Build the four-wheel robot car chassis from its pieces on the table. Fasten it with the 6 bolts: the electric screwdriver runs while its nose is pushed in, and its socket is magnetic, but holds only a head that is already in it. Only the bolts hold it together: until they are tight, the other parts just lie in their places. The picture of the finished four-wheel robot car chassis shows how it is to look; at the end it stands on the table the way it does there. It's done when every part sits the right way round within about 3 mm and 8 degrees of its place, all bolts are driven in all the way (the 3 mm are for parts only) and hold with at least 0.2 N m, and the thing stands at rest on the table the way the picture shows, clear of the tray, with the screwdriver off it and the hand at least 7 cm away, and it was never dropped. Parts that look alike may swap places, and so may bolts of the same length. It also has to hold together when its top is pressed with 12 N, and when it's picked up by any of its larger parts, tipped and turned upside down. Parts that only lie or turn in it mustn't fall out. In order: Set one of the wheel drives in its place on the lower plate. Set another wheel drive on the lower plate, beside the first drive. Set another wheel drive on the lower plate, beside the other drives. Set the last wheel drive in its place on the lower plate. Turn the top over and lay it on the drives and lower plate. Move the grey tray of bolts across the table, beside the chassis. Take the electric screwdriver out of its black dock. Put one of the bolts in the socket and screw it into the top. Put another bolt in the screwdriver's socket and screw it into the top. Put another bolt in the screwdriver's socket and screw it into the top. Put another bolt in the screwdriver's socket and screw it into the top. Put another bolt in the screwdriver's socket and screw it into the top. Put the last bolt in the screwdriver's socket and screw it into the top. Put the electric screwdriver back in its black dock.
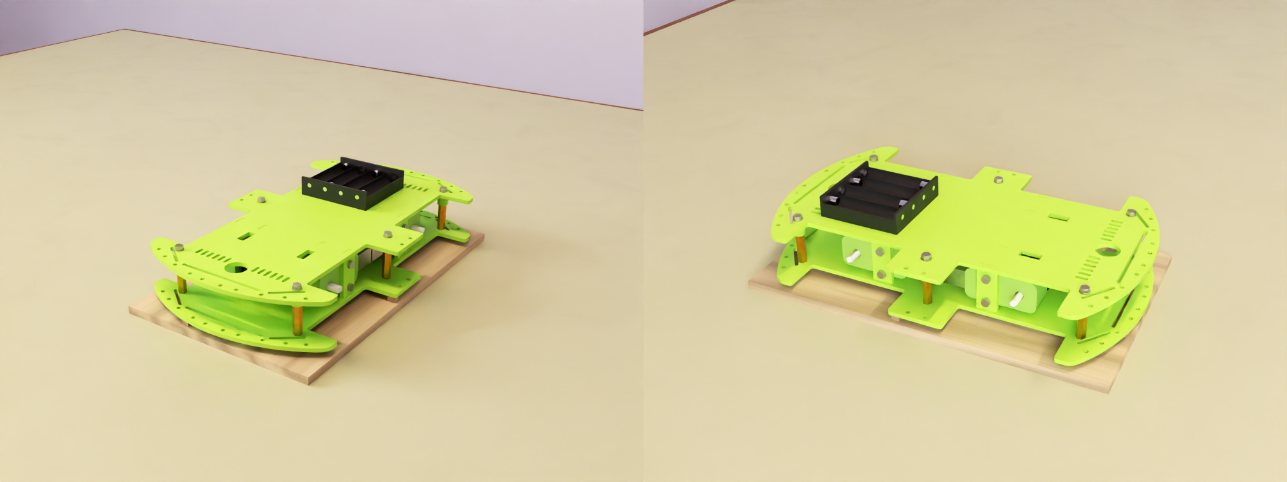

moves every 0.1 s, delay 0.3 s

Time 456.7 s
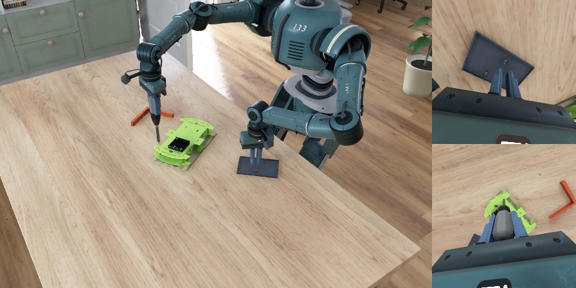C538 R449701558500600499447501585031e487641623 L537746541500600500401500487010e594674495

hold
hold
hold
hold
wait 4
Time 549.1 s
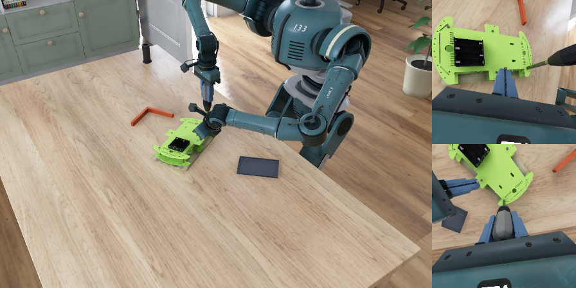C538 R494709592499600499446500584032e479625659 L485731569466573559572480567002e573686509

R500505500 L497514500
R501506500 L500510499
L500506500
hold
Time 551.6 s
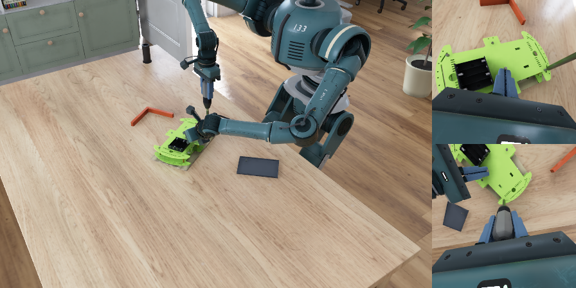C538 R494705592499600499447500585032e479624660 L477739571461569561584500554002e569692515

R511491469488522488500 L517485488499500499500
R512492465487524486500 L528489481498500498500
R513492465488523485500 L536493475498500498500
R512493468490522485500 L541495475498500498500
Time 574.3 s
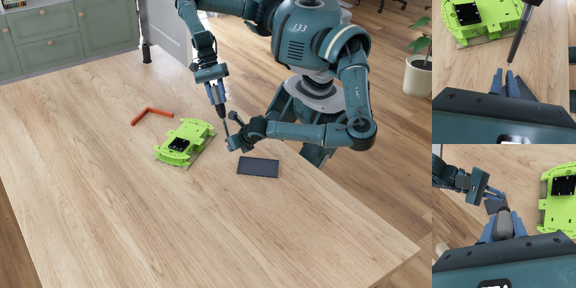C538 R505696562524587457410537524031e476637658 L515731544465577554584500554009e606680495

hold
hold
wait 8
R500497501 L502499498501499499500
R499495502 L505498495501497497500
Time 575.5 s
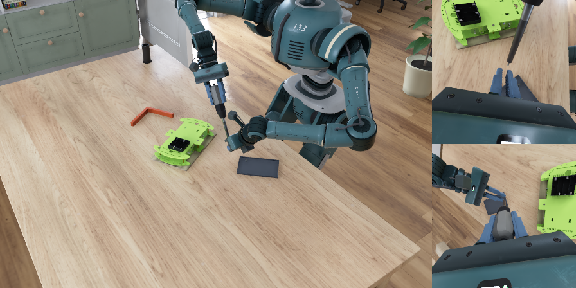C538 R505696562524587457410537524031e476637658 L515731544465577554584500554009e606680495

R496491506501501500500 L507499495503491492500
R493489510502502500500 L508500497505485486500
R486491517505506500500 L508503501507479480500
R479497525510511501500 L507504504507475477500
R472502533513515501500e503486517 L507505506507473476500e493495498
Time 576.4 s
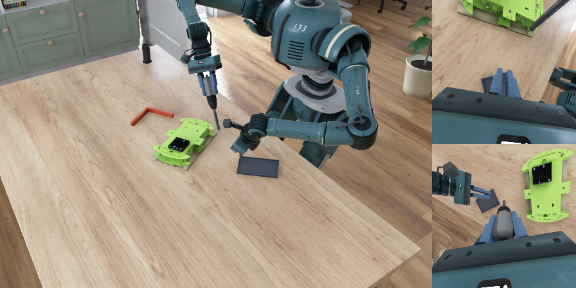C538 R496693573518592466415532542031e476632665 L520732544473582551550467580009e605678494

R466505541514521506500 L507504505504470478500
R473507534511517505500e503494511 L507505505503469478500
R481510525508512505500 L507505506502469478500
R489511513505507503500 L506505506501470478500
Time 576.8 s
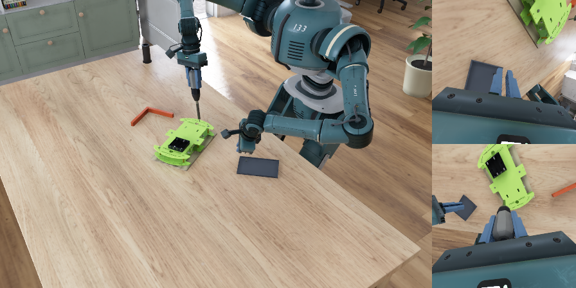C538 R481695592505599486431514571031e478628673 L523734547482586547498452588009e602677494

R495510505502503501500 L506505506501469479500
R499505501 L506504506500469480500
R501501500 L508504506499469480500
L507505506498468480500
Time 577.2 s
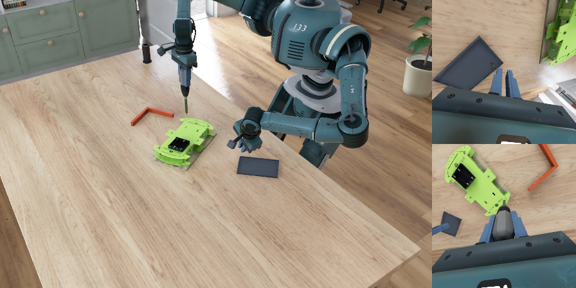C538 R473699603498600498446501584031e479627677 L526736549490590543446459573009e599677495

L507506506497469480500
L505510504497474484500e490501502
L504514503498481489500
R500499500 L503516502499489494500
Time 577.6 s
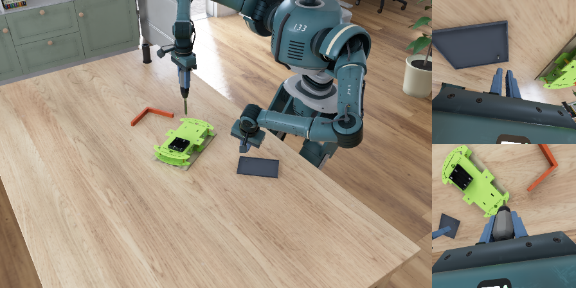C538 R473701603497600498447500585031e479628676 L529738552498592539410482540009e595678496

L501514501
L500509500500499499500
hold
R500499500
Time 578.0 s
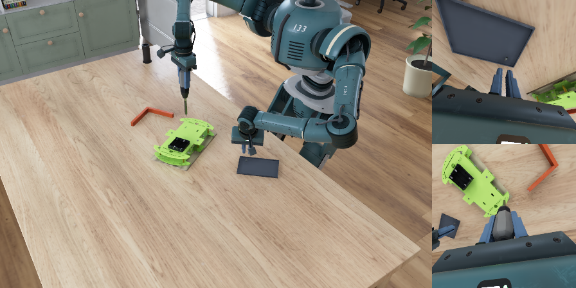C538 R473701603497600498446500584031e479628676 L530743553504593536401500512009e592679497

hold
hold
hold
hold
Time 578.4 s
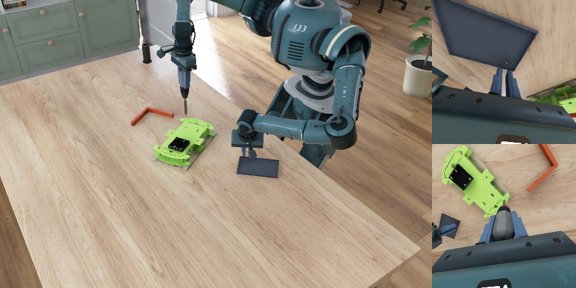C538 R472701603497600498446500584031e479628676 L530746553505593536401501511009e592680497

hold
hold
hold
hold
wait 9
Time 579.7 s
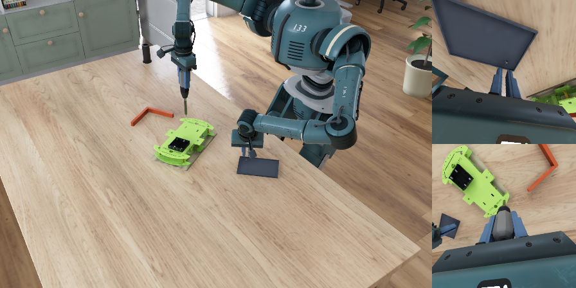C538 R473701603497600498446500584031e479628676 L530745553504593536401501511009e592680497

hold
hold
hold
hold
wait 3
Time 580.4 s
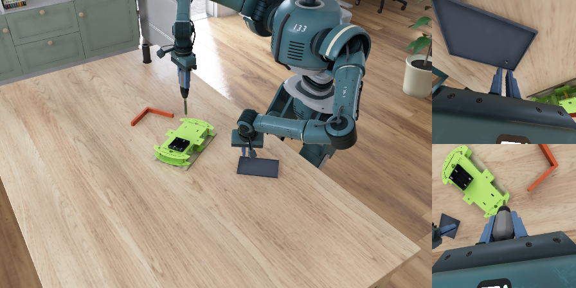C538 R473701603497600498446500584031e479628676 L530745553504593536401501511009e592680497

hold
hold
hold
hold
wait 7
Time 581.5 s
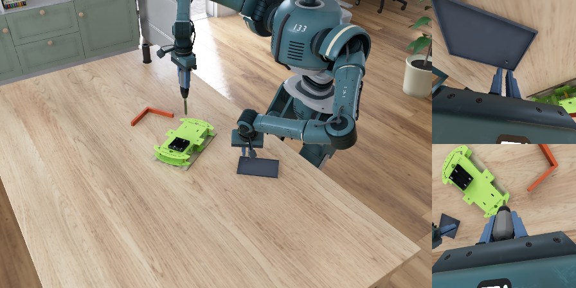C538 R473701603497600498446500584031e479628676 L530745553504593536401501511009e592680497

hold
hold
hold
hold
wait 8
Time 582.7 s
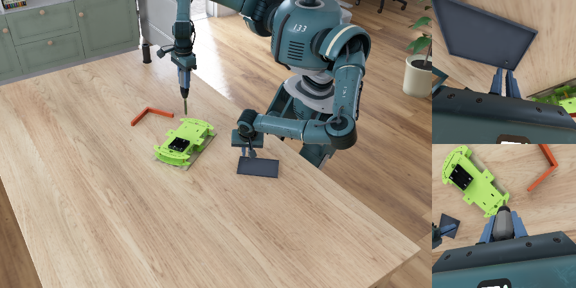C538 R473701603497600498446500584031e479628676 L530745553504593536401501511009e592680497

hold
hold
hold
hold
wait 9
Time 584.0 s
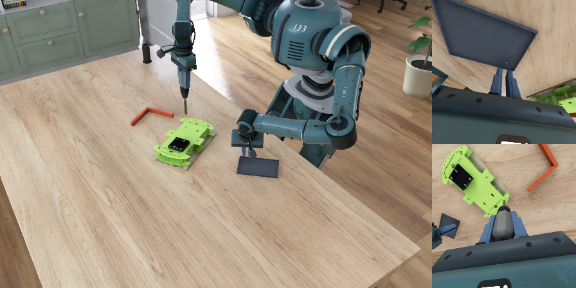C538 R473701603497600498446500584031e479628676 L530745553504593536401501511009e592680497

hold
hold
hold
hold
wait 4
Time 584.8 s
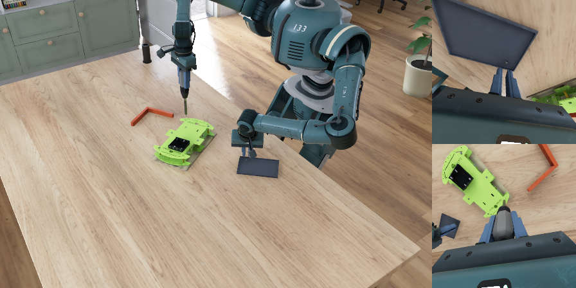C538 R473701603497600498446500584031e479628676 L530745553504593536401501511009e592680497

hold
hold
hold
hold
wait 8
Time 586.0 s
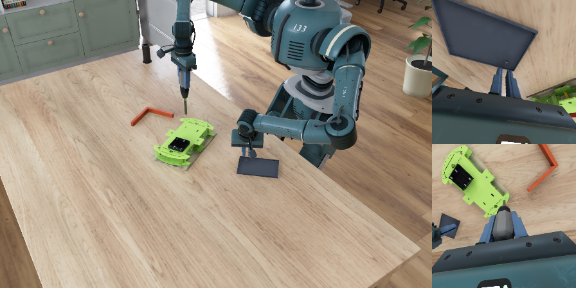C538 R473701603497600498446500584031e479628676 L530745553504593536401501511009e592680497

hold
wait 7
R500504500 L500501500500502500500
R499509501 L500502500500505500500
R499511500 L501504500500509500500
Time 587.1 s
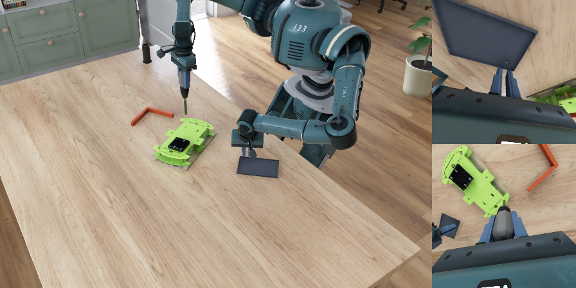C538 R473701603497600498446500584031e479628676 L530745553504593536401501511009e592680497

R499508500 L501506499500513500500
R500504500 L501508499500513501500
R500503500 L501508499500510501500
R500502500 L501507500500505500500
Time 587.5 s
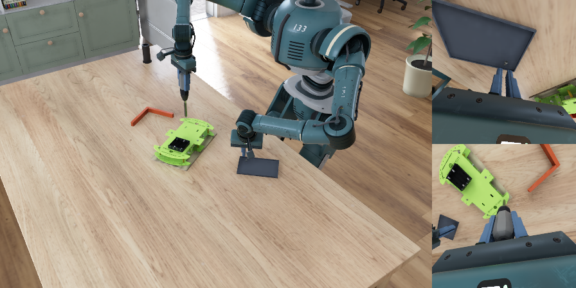C538 R472704603497600498446500584031e478630676 L530746553507593535402501518009e591680498

R500503500 L500505500
L500504500
L500503500
hold
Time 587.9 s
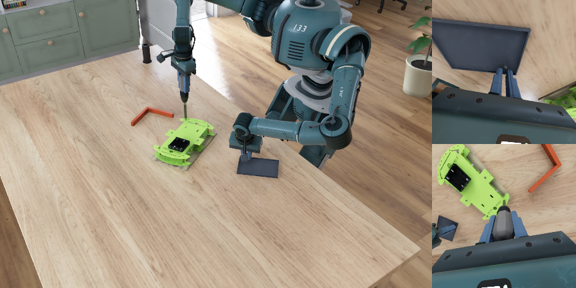C538 R472706603497600498447500584031e478630676 L531750553511593534405500532009e589682499

L500501500500500500491
hold
hold
hold
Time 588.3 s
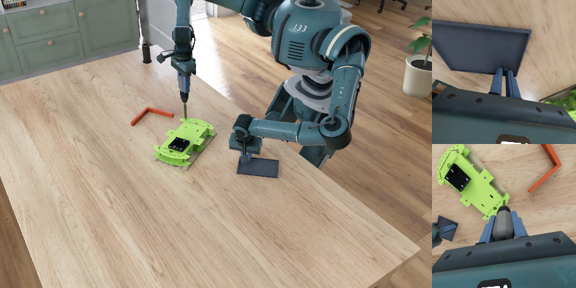C538 R472706603497600498446500584031e478631676 L531751553511593534405500532009e589682499

hold
hold
hold
hold
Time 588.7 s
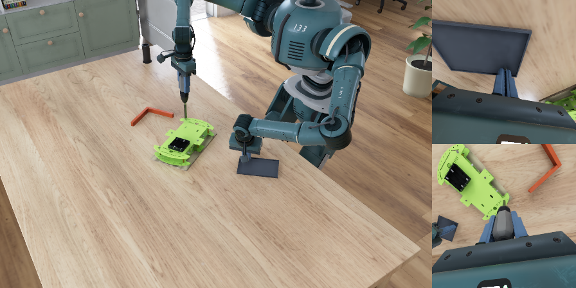C538 R472706603497600498446500584031e478631676 L531751553512593534405500532002e589682499

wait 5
R500501499
hold
R501501498
hold
hold
hold
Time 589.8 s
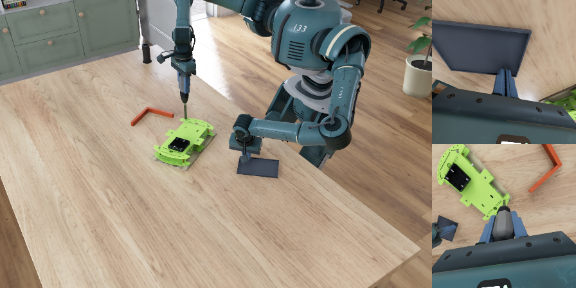C538 R472707603497600498446500584031e478631675 L531751553512593534405500532002e589682499

R500499501
R499500502
hold
hold
hold
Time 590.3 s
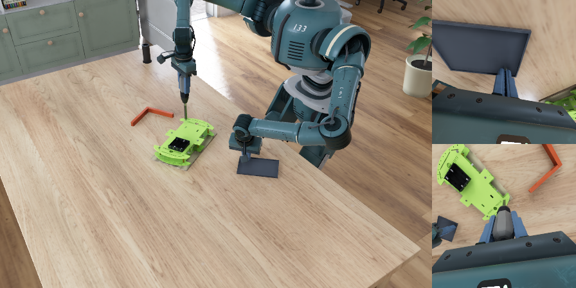C538 R472707603497600498446500584031e478631675 L531751553512593534405500532002e589682499

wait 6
R500500500501500501500
hold
hold
hold
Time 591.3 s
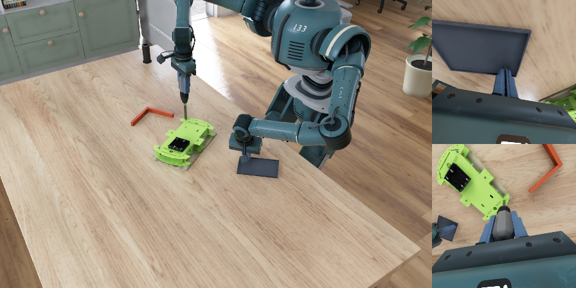C538 R472707603497600498446501584031e478631676 L531751553512593534405500532002e589682499

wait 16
L500500500
R500501500 L500494500
R500504500 L501485499
R500505501 L500472499500501501500
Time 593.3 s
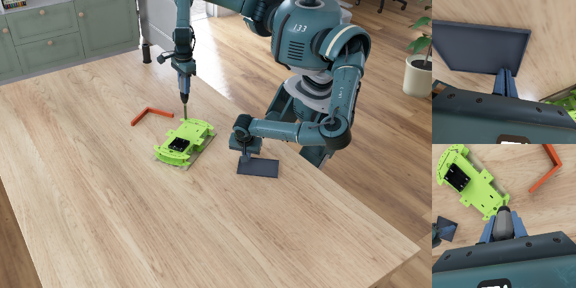C538 R472707603497600498446500584031e478631676 L531751553512593534405500532002e589682499

R500507501 L498463499500503501500
R500507501 L492466501502509505500
R499506501 L486476504504515510500
R499506501 L479488507506522515500
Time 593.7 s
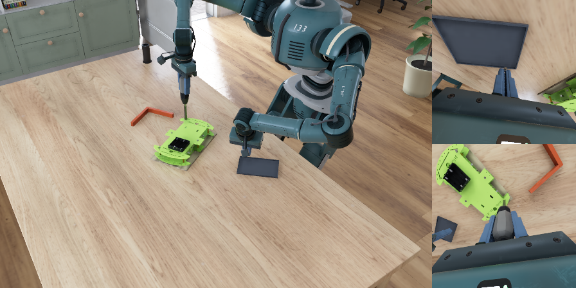C538 R472708603497600498446500584031e478631675 L531742553511594534406499533002e589679498

L474497509506527518500
L470499509506529521500
L470498509505528522500
R500505501 L471498510504528523500
